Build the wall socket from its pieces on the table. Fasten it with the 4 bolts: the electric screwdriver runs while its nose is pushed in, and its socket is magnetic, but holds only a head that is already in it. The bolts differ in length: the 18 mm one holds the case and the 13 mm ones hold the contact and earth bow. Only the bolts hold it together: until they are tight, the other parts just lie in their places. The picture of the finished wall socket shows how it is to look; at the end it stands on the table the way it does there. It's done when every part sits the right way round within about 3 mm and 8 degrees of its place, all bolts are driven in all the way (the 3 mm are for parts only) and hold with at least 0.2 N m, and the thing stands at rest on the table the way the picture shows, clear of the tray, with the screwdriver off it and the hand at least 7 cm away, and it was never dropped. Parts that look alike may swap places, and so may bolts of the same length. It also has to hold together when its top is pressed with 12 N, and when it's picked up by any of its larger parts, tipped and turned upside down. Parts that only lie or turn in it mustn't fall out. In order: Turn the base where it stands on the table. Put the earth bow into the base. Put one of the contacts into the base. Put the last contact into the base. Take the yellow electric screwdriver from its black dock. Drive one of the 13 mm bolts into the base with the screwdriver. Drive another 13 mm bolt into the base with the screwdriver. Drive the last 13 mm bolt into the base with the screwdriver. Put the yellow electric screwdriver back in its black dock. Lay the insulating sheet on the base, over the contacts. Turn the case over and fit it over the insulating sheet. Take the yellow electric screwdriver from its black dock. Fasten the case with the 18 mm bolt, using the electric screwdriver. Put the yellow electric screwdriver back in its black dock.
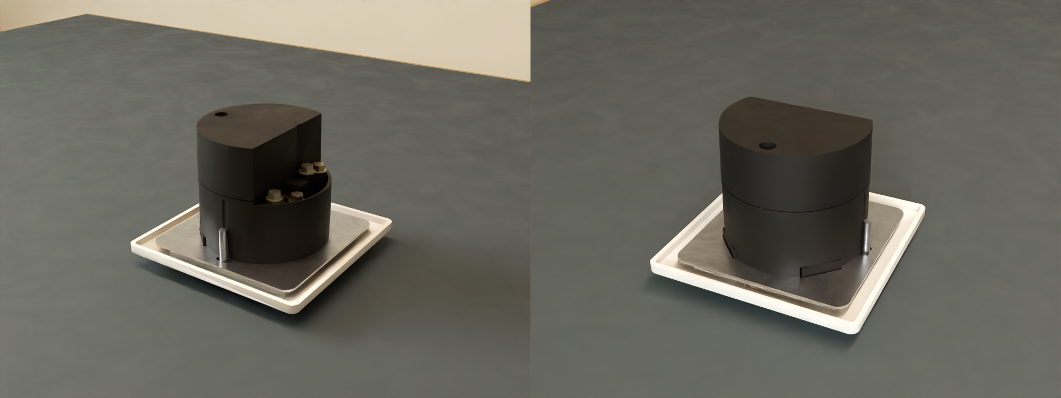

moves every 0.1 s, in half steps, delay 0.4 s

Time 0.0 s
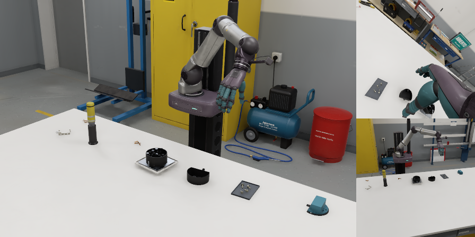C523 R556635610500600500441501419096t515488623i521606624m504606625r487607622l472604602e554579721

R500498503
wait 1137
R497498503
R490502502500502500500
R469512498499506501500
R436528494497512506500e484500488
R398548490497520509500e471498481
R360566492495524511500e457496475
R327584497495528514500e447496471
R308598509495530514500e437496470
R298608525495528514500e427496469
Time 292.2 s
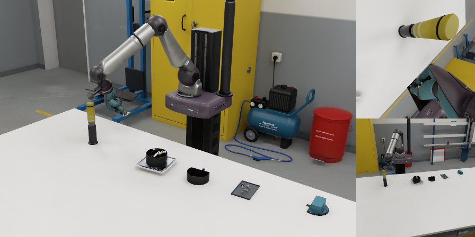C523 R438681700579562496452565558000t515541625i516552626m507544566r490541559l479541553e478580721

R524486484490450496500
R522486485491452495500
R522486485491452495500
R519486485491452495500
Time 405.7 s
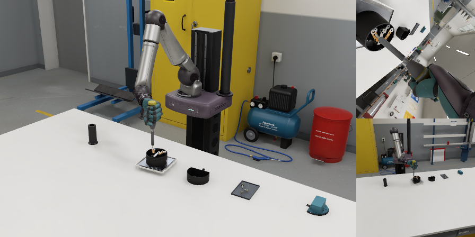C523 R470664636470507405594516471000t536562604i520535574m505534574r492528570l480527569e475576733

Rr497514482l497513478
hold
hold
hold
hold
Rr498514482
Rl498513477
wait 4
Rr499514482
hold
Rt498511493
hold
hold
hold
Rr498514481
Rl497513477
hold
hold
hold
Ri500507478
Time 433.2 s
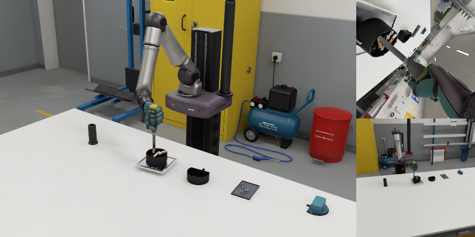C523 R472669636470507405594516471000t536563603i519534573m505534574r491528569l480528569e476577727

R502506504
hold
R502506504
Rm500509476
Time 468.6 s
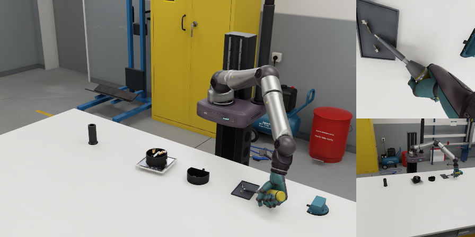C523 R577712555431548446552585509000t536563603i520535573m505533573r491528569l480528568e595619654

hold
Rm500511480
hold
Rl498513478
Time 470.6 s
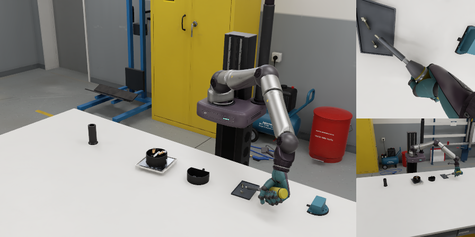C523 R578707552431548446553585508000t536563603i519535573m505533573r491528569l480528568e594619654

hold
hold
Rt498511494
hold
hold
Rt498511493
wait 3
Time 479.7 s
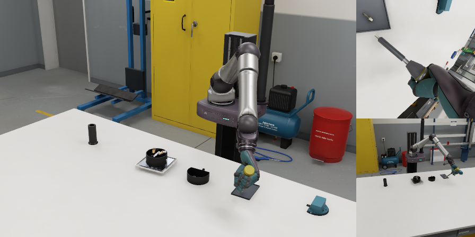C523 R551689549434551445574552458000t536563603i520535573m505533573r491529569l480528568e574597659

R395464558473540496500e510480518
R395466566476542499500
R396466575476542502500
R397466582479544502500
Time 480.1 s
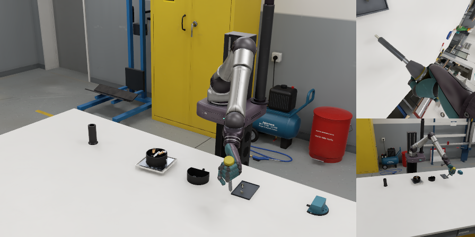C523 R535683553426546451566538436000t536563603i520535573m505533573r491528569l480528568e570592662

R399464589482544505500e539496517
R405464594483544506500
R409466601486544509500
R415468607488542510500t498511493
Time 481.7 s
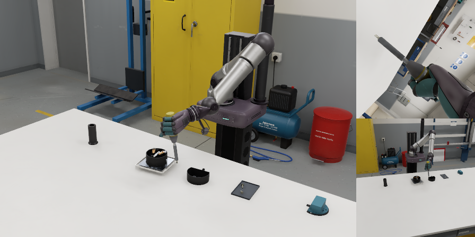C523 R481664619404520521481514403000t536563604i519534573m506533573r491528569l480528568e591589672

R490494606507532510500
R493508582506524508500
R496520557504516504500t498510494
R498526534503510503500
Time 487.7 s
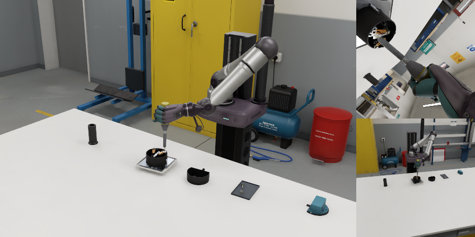C523 R476664655417506555446515417000t536563603i520534573m505533573r492528569l480528568e595594671

hold
hold
Rl499513478
hold
hold
hold
hold
Rl498513479
hold
hold
hold
hold
hold
Rr498515484
hold
hold
hold
hold
hold
Rm500511482r498514483
hold
Rl497513479
hold
hold
Rl498513479
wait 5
R499500501
R499504499l498513478
hold
R499502499
hold
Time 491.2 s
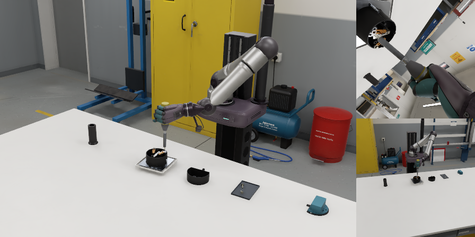C523 R476664655417506555446515417000t536563603i520535573m506533573r491529569l480528568e595594671

Rr499514483
hold
hold
hold
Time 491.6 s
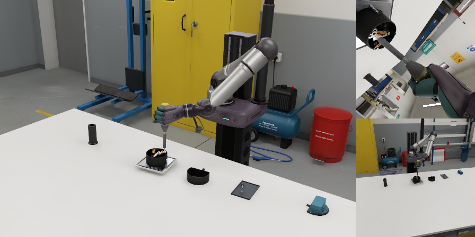C523 R476665655417506555446515417000t536563603i520535573m506533573r491529569l480528568e595594670

Ri501508482
hold
Rl499513478
hold
Rr498514483
Rl498513478
hold
hold
hold
hold
Rm499511482
hold
hold
hold
Rm500511482
Ri502508481
Rr498514482
hold
hold
hold
hold
Rl498513479
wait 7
Rm500511482r499514483
hold
hold
hold
hold
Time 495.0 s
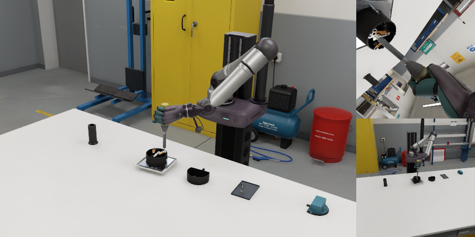C523 R476665655417506555446515417000t536563603i519534573m505533573r491528569l480528568e595594670

Rr498514483
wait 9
Rl497513478
hold
hold
hold
Rl498513479
hold
hold
hold
Rl498513478
hold
hold
hold
hold
hold
hold
hold
hold
Ri502508482
hold
Rl499513478
hold
hold
Rl498513478
hold
hold
R500500503
R500502503
R501506501
R500506503
R500506503
R500504503
hold
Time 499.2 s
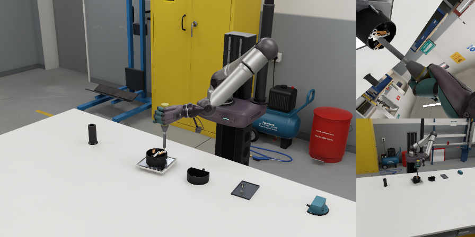C523 R476665655417506555446515417000t536563603i520535573m505533573r491528569l480528568e595594670

R500498503
hold
hold
hold
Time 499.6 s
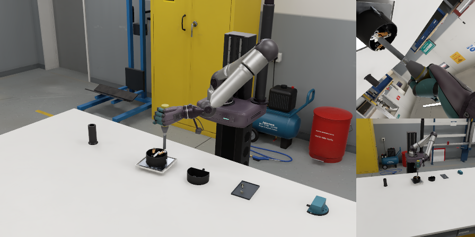C523 R476666655417506555446515417000t536563603i520535573m505533573r491528569l480528568e595595669

hold
hold
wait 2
R500498500
hold
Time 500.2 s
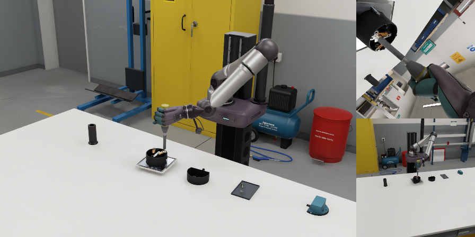C523 R476666655417506555446515417000t536563603i520535573m505533573r491528569l480528568e595595669

R501498499
R503498500
R503498500
R503498500r498515484
R503498500l497513479
hold
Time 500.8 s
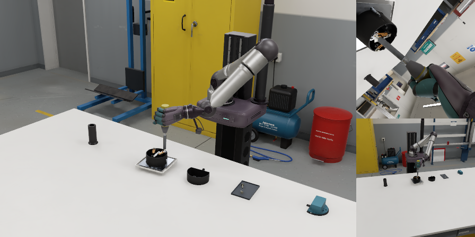C523 R476666654417506555446515417000t536563603i520535573m505533573r491528569l480528568e595595669

hold
Rl498513479
hold
hold
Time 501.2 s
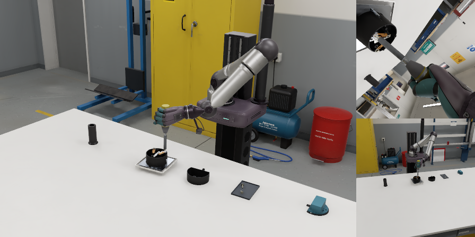C523 R477666654417506555446515417000t536563603i520535573m505533573r491529569l480528568e595595669

hold
hold
Rl498513478
Ri501508481
Rr499514483
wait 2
R499498501r498514483
hold
R500498500
R501498501i502508481
R503498503
R503498506
R502498507l499513478
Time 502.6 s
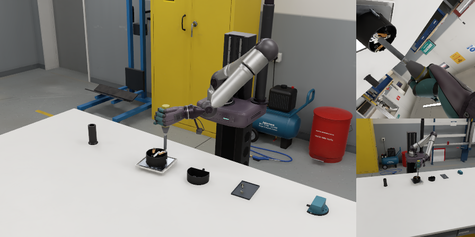C523 R477666654417506555446515417000t536563603i519535573m505533573r491529569l480528568e595595669

R499498507
R497500506499500499500
R494500503l498513478
hold
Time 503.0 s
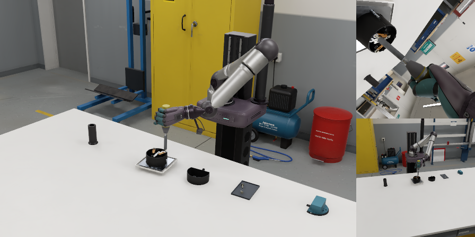C523 R477666653417506555446515417000t536563603i520535573m505533573r491529569l480528568e595595669

R496500499
R499500499
hold
R503498503
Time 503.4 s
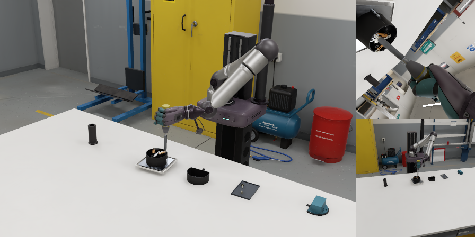C523 R477666654417506555446515417000t536563603i520535573m505533573r491529569l480528568e595595669

hold
hold
hold
hold
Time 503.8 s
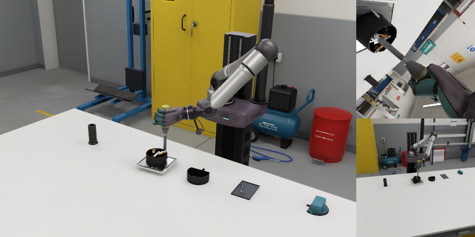C523 R477666653417506555446515417000t536563603i520535573m505533573r491529569l480528568e595595669

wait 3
Rr498514482
R500500503
R499502501
R499506501
R499506501
R500504503
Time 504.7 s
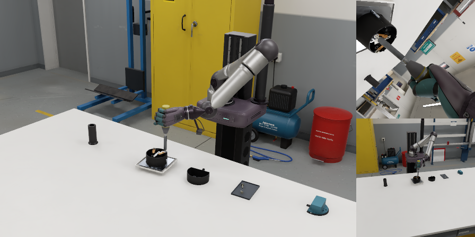C523 R477666654417506555446515417000t536563603i520534573m505533573r491528569l480528568e595595669

R500498503
hold
hold
Rl498513479
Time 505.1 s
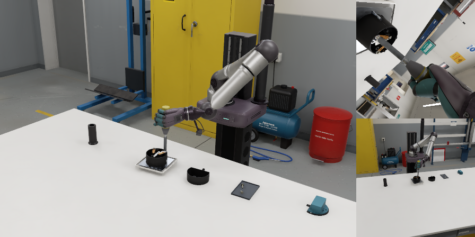C523 R477667653417506555446515417000t536563603i520534573m505533573r491528569l480528568e595596668

hold
Rr499514483
hold
hold
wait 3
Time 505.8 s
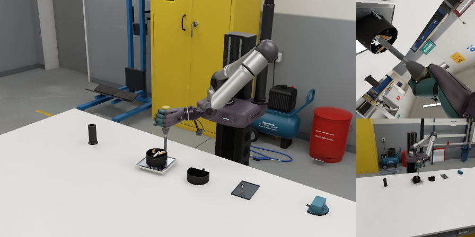C523 R477667653417506555446515417000t536563603i520535573m505533573r492528569l480528568e595596668

Rr498514483
hold
hold
hold
hold
hold
hold
hold
hold
hold
hold
hold
hold
hold
hold
hold
Ri502508482
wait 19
Rl497512478
Ri501508481
hold
Rl498513478
hold
hold
Rl498513478
hold
hold
hold
hold
hold
Rl499513478
hold
hold
Ri502508482l498513478
hold
hold
hold
hold
hold
hold
hold
hold
R500500503
R500504503r498515484
R500508503
R499510504
R500512503m501511482
R500508503
hold
Rm500511482r499514483
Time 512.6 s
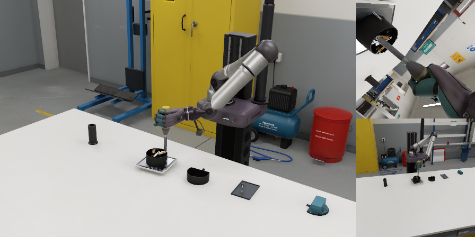C523 R477668653417506555446515417000t536564603i520535573m505533573r491529569l480528568e595596668

R500504500
R500506500
hold
hold
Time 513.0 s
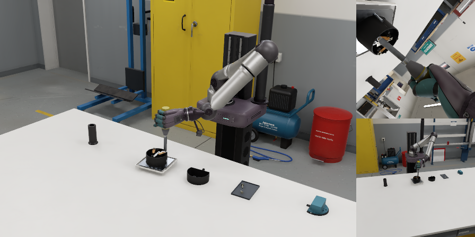C523 R477669654417507555446514417000t536564603i520535573m506533573r491529569l480528568e595597668

R501506501i502508481
hold
R501506501r498514483
hold
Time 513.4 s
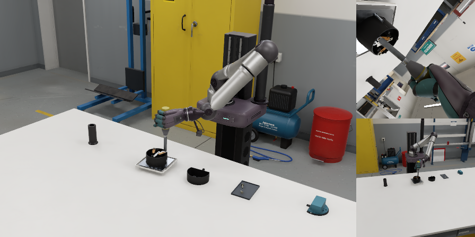C523 R477669654417507555446515417000t536564603i520535573m506533573r492529569l480528568e595597668

R501506501
hold
R501506501
hold
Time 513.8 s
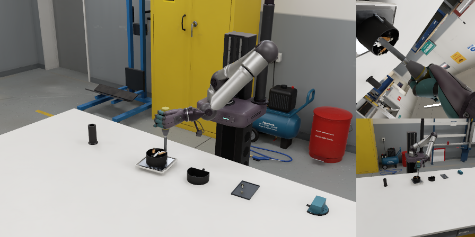C523 R477669654417507555446515417000t536564603i520534573m506533573r491529569l480528568e595597667

R500506500m499511482
R500506500
hold
R501506501m500511482
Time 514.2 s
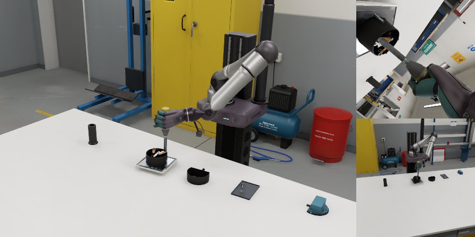C523 R477669654417507555446514417000t536564603i520534573m506533573r491529569l480528568e595597667

R501506501
R501506501
R501506501
hold
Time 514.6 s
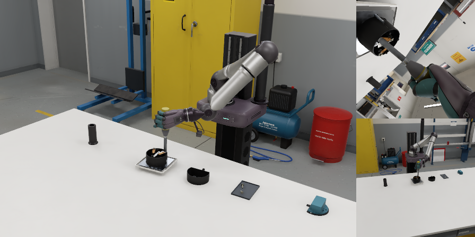C523 R477670654417507555446515417000t536564603i520534573m505533573r491529569l480528568e594597667

R501506501t497510494l498513478
R501506501
hold
R501506501
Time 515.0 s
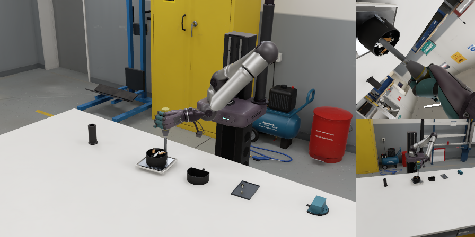C523 R477670654417507555446514417000t536564603i520535573m505533573r491529569l480528568e595597667

hold
hold
hold
hold
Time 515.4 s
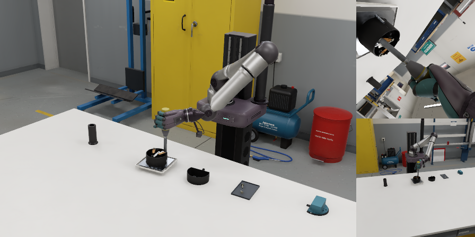C523 R477670654417507555446514417000t536564603i520534573m505533573r491529569l479528568e595598667

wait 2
Re351406520
Rm501511482
R501504501
R501502501
R501498501t498510494m500511482r499514482
R501492501
R501488501
R501484501
R501480501
R501474501
R500476503
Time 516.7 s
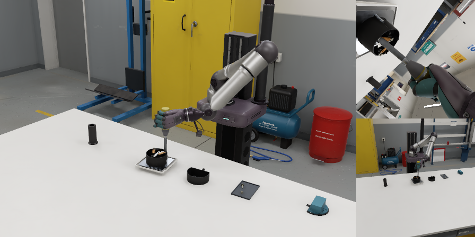C523 R477669654417507555446515417000t536563603i520534573m506533573r492528569l479528568e594597667

hold
hold
R500496503
Rr498514483
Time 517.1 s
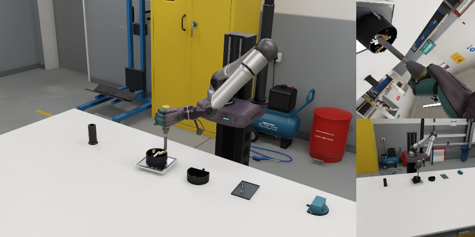C523 R477666653417506555446515417000t536564603i520534573m506533573r492528569l480528568e595595669

hold
hold
hold
Rm499511482
Ri501508482
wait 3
Rm500511482
hold
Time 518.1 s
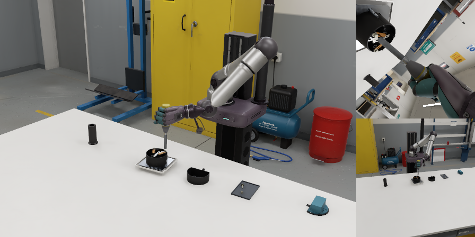C523 R477665653417506555446515417000t537564602i520534573m506533573r491528569l480528568e594594670

hold
hold
hold
hold
hold
hold
hold
hold
hold
hold
Ri502508481
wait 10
Rt498510493
hold
hold
Rl499513478
hold
Rm501511482
Rl498513478
hold
Rm500511482
hold
hold
hold
hold
Rt497510495
hold
hold
Rm499511482
hold
hold
Rt497511493
hold
Rm500511482
hold
hold
hold
hold
hold
hold
Rt497511492
hold
hold
hold
hold
Rt498510494
hold
hold
hold
hold
hold
hold
Rt497510494
Rl497513479
hold
Ri501508482
Rl498513479
hold
hold
hold
hold
Rl498513478
hold
hold
hold
hold
Rr498514484l499513478
hold
hold
Ri502508481l498513478
R500492503
R500476503
R500456503
R500440503
R500438503e495456545
R499456504m501511482
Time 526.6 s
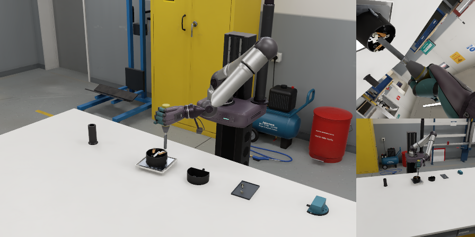C523 R477665653417506555446515417000t536564603i519535573m505533573r491529569l480528568e594594670

R500476503r499514483
hold
Rm500511482
Rt498510494
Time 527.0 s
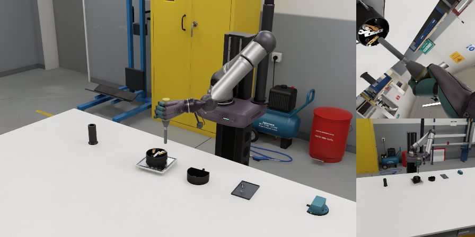C523 R477657653417506555446515417000t536564603i519535573m505533573r491529569l480528568e593587676

Rr498514483
hold
R500500494499498499500
R501502473498492496500
R503506445500484494500
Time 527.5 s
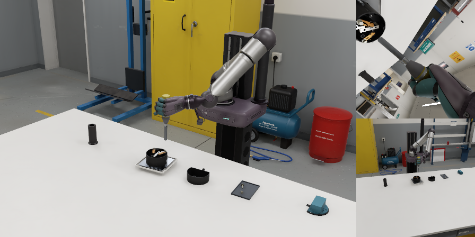C523 R477655653417506555446515417000t537564603i520535573m506533573r491529569l480528568e594586678

R508510411501474490500
R516518379504466487500e498514484
R526524351505458486500m499511482
R541530326508450483500e501526473
R559538305511442480500e501530470
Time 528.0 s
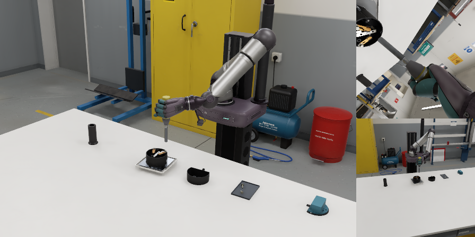C523 R477655648414507551451515414000t537564603i520535573m506533573r491529569l480528568e593586677

R579544290514438477500e506540464
R597552291518436476500e517554461
R602550315519440477500m500511482e536572460
R597546349518448481500e553590465
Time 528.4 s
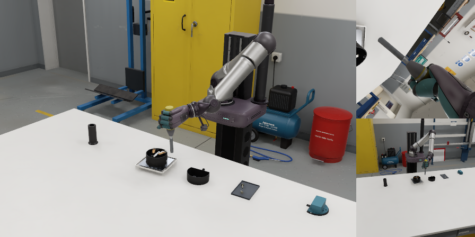C523 R481660623405512530473522406000t537564603i520534573m505533573r491529569l480528568e593589674

R590540376518456484500
R599544385519458485500e521556475
R615550380524454484500e485522475
R638562372531448482500e461504471
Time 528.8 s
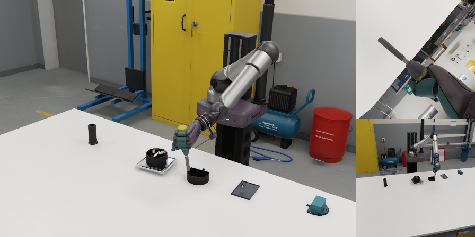C523 R495669589402522500508533406000t537564603i520534573m505533572r491529569l480528568e596597668

R660572373539442482500e453506466
R671576384546442483500e451516462
R668574406549444486500e450522460
R653564430551450490500e450528460
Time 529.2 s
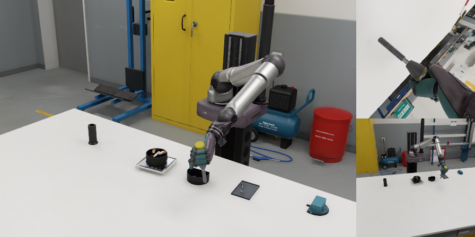C523 R512677568407530479533542415000t537564603i520534573m505533572r491528569l480528568e602610663

R633554453549458495500t497510494e448530459
R608540471547464498500e448532462
R585526484544472498500e447534463
R559514493540478499500e447536466
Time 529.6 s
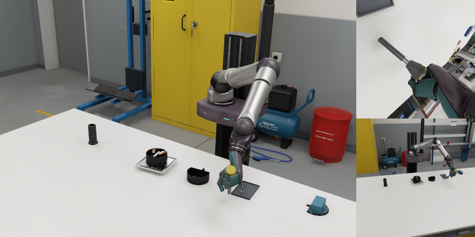C523 R539691549419545462559557442000t537564603i520534573m505533572r491528569l480528568e596613658

R538502501535486501500e448536467
R523494505530490501500
R510488507527494501500e454534473
R503486508523498499500
